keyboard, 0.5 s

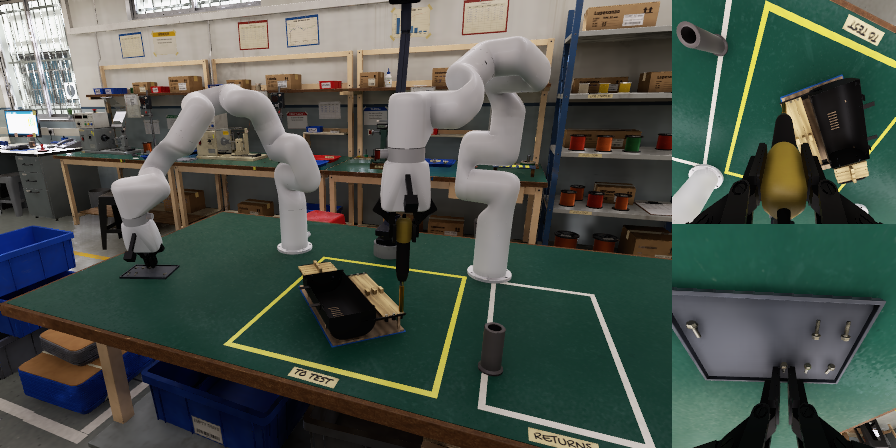R -608 499 1224, 1 97 26, -100 0 3, 8. L 141 282 837, 0 100 0, -100 0 4, 35. Camera 530, -1 30 95, 100 2 0

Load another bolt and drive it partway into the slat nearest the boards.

R> r2 x8 L> f1 x35
